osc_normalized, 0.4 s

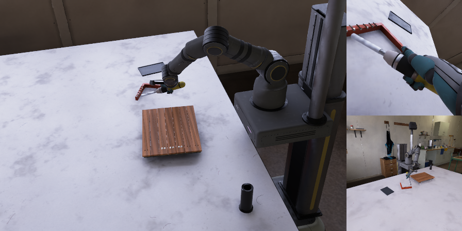R 431 -286 797, 10 0 -100, -33 -94 -3, 0, tips 57 80 65, 18 26 64, 4 24 53. Base. Camera 614 1220 1802, -10 -80 -59, -98 17 -6

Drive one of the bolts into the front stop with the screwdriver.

[0.053, -0.020, -0.015, -0.017, -0.009, 0.000, 1.00, 0.000, 0.000, 0.000, 0.000, 0.000, 0.000, 0.000, 0.000, 0.000, 0.000, 0.000, 0.000]
